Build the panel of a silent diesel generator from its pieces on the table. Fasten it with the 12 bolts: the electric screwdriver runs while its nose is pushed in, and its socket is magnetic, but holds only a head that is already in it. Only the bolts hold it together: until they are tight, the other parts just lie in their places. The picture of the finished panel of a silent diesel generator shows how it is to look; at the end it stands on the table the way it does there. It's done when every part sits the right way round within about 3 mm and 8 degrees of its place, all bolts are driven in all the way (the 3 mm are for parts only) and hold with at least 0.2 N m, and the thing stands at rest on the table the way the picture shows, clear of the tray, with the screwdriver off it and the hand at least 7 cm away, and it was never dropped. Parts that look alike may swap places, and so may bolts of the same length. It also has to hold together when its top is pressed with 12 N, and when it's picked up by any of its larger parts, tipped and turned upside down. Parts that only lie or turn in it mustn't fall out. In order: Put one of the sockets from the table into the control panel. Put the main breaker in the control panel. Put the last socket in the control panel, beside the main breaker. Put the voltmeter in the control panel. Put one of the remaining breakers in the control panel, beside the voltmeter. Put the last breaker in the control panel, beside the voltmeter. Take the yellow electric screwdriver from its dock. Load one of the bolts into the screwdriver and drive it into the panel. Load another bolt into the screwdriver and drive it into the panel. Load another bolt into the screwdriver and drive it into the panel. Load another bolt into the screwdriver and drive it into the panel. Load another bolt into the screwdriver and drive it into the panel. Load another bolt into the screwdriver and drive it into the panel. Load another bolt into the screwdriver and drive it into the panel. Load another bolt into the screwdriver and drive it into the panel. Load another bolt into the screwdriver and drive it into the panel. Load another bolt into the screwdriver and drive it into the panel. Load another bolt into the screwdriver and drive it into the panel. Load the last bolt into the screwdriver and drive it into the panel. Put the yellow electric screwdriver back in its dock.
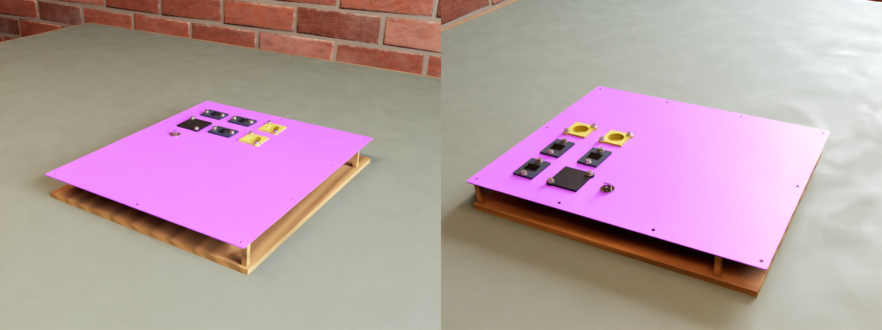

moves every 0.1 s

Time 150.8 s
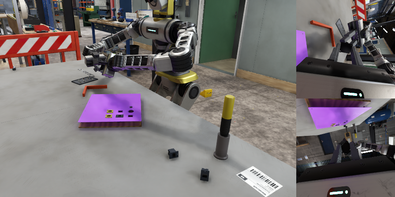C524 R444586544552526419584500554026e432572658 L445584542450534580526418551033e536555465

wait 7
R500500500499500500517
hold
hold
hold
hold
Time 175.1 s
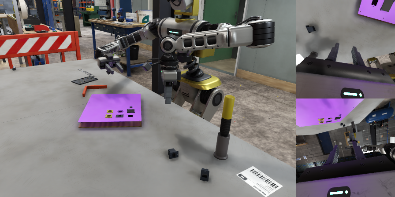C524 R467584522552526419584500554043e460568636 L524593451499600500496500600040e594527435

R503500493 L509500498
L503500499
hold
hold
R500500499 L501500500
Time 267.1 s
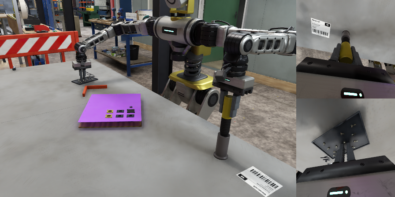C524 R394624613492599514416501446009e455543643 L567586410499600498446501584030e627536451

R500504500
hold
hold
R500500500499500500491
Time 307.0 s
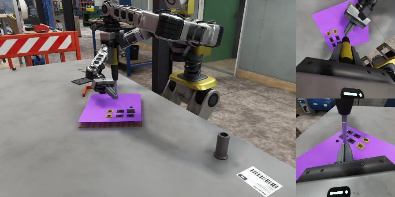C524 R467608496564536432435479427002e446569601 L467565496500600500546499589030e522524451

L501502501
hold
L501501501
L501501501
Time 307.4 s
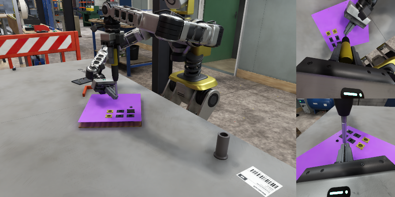C524 R467608496564536432435479427002e446569601 L467566496500600500546500589030e522524451

R500498500502500497500 L501500501
R501498501505500492500
R501499501508500489500 L501500500500500500500
R502499501509500489500
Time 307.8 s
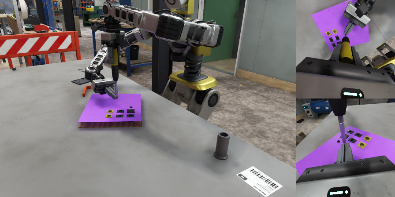C524 R467608496567535434433488426002e446569599 L467565496500600500546500589030e522524451

R501499500507500492500
L499500500
L499500500500513500500
L500500501500534500500
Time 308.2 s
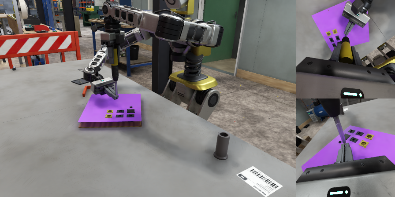C524 R467608496570534437433500426002e446568598 L467566496500600500547500588030e522524451

L500500501500548500500
L500500501500552500500
L500500501501552500500
L501500501501552500500e501500499
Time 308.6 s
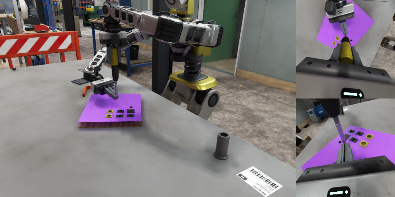C524 R467608496570534437433500426002e446568598 L467565496500600500596500529030e521526451

L501500501500526500500e503489499
L500501501500484500500
L500501500501456500500
L499501499501449500500
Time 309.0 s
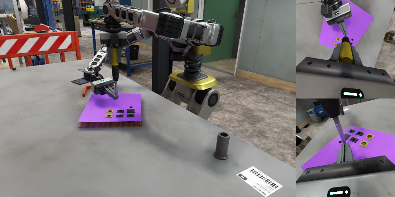C524 R467608496570534437433500426001e446568598 L467566497500600500593500535030e522522451

L500500499501448500500e503493500
L500500500500448500500
L500500500500461500500
L500499500500481500500
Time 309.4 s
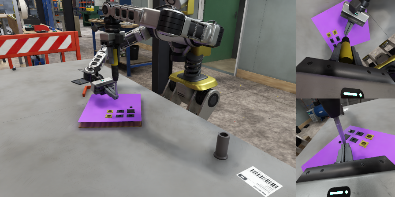C524 R467608496570534437433500426002e446568598 L467566496500600500553500585030e523520452

hold
hold
hold
hold
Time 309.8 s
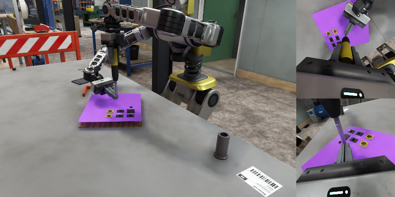C524 R467608496570534437433500426001e446568598 L467566496500600500545500589030e523520451

hold
hold
L500499500500487500500
L500499499500466500500
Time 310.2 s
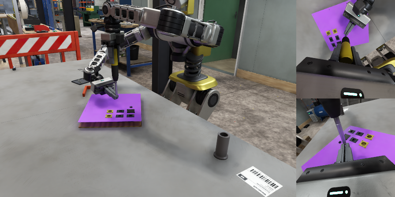C524 R467608496570534437433500426002e446568598 L467566496500600500539500592030e523519451

L500499499500452500500
L500499499500449500500
L501499499500448500500
L501499500500448500500
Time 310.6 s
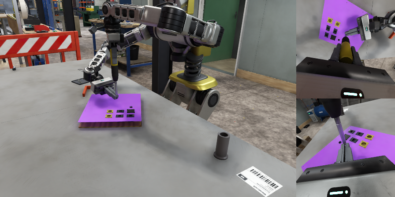C524 R467608496570534437433500426002e446568598 L467566496500600501468499595030e524517451

L501499500499474500500
L500499500500516499500
L499500500500543499500
L499500500500551500500
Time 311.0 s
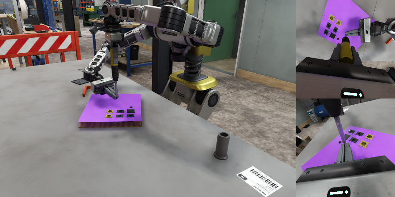C524 R467608496570534437433500426002e446568598 L467565496500600500465500594030e523518452

L500500501500552500500
L500499501500552500500e499503499
L500500500500539500500
L500500500500519500500
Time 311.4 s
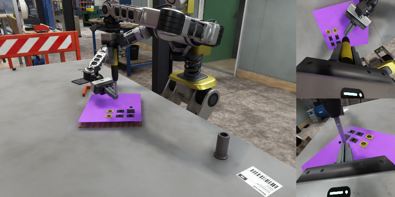C524 R467608496570534437433500426002e446568598 L467565496500600500542500591030e523519451

hold
L500499500
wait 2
L501498500
L501496500
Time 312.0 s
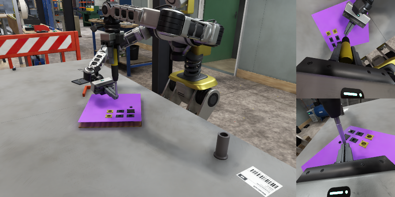C524 R467608496570534437433500426002e446568598 L467566496500600500546500589030e523520451

L503493499
L505490499
R500500500499500501500 L506491499
R500501500497500504500 L505493499
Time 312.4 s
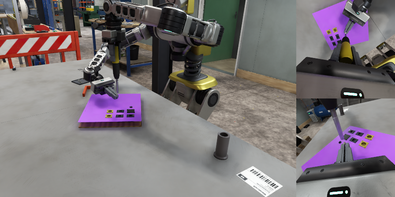C524 R467608496570534437433499426002e446568598 L469563496500600500546500589030e524518451

R499501499494500507500 L503495499
R499500498493500508500
R499499499493500508500
R498499499494500508500
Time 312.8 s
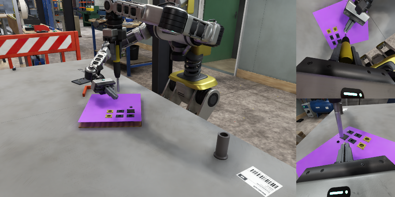C524 R467608495566535434434487426002e446569600 L469562495500600500546500589030e525518450

R499500499496500505500
hold
R500500500
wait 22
L499500501
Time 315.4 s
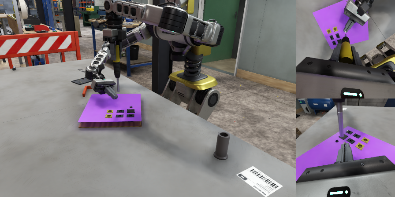C524 R466608495564536432435480427002e446569600 L469562495500600500546500589030e524518450

L497503501
L494505501
L493505501
L494505501
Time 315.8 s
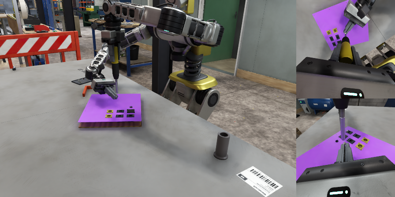C524 R466608495564536432435480427002e446569600 L467563496500600500546500589030e523519451

R500499500 L497504500
L499504500
L500503500
L500502500
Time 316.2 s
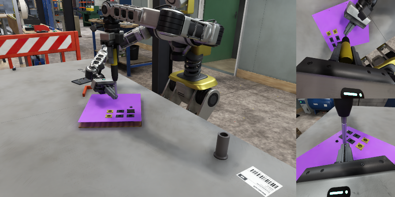C524 R466608495564536432435480427002e446569600 L466566496500600500546500589030e522520452

L500501501
L500501502
L501501502
R500499500501500499500
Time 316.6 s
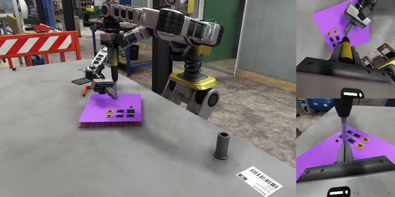C524 R466608495564536433435480427002e446569600 L466566496500600499546501589030e522520452

R501499500507500497500
R501499501512501495500
R500499501513501495500 L500500501
R500499502511500495500
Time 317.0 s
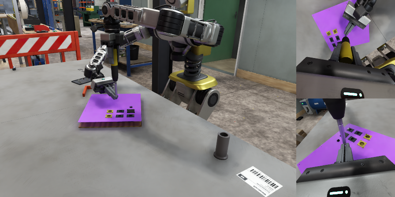C524 R467608496566542438434494425002e445565598 L467566496500600499546501589030e522520452

R500499501506500497500 L500500500
L500500499501492500500
L500500499501472500500
L499499499500456500500
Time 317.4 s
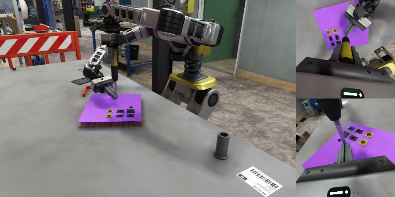C524 R467608496567544440434500425001e444564597 L466566496500600500529500596030e523519452

L500500500500449500500
L500500500500448501500
L500500499500448501500e504492500
L500499499501463500500
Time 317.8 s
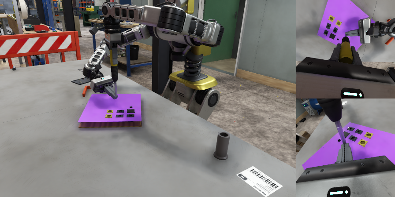C524 R466608496567543440433500425001e444564597 L466566496500600500456500590030e523517452

L500499500500502500500
L500499501500537500500
L500500501500551500500
L500500501500552500500
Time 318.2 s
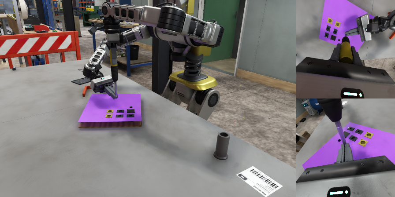C524 R467608496567543440433500425002e444564597 L466566496500600500487500599030e523518452

L500499501500552500500
L500499501500545500500
L500499500501525500500
hold
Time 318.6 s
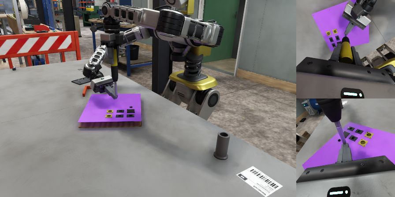C524 R467608496567544440434500425000e444564597 L466566496500600500544500590030e522520452

hold
hold
hold
hold
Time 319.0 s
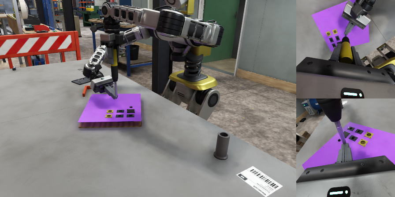C524 R467608496567544440434500425000e444564597 L466566496500600500546500589030e522520451

R500500500500500500514
R500500500500500500512
hold
hold
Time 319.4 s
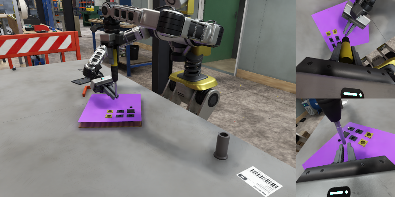C524 R466608496567544440434500425012e444564597 L466566496500600500545500589030e522521451

hold
hold
L500498500
L500495500
L500492501
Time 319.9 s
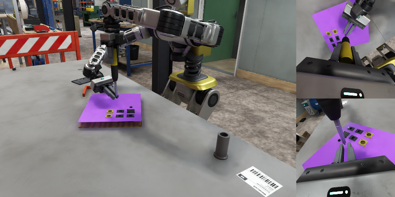C524 R467608496567544440434500425012e444564597 L466565496500600500545500589030e523520451

L500489501
L501491498
L503497494
L507503487
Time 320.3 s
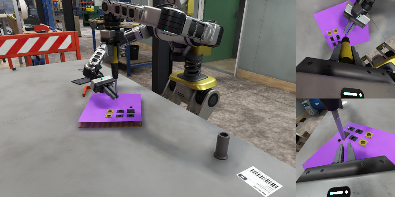C524 R467608496567544440434500425012e444564597 L467563494500600500545500589030e523519451

L511506479
L516509470
L519512463
L521514461e531507478
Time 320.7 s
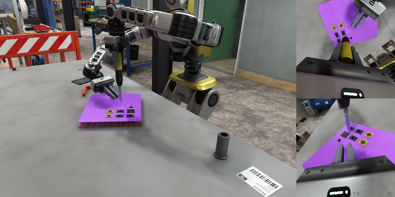C524 R467608496567544440434500425012e444564597 L473567483500600501545500589030e532522443

L520515463
L518515470
L514514479
L508511487
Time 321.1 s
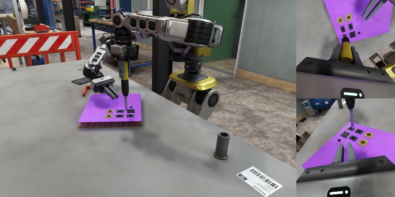C524 R467608496567544440434500425012e444564597 L481574469500600500545500589030e544526436

L503507495
L501503499
hold
L500499500
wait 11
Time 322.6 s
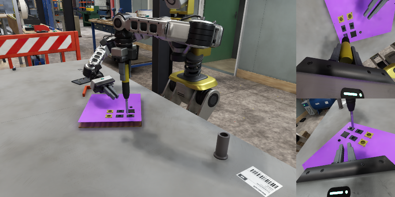C524 R467608496567544440434500425012e444564597 L481576469500600500545500589030e545527435

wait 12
R500500502501500500497
R498500506503500500506 L500500500
R493501514505501500500 L500500499
R487502525509503500500 L500500499
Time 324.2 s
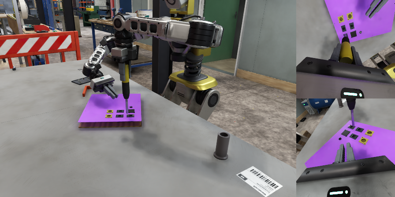C524 R465608499567546441433503426008e443563599 L481576468500600500545500589030e545527435

R483502535513504501500e495479523 L500500500
R480502543517505501500 L500501500
R478502547518506501500 L500501500
R478503548519506502500
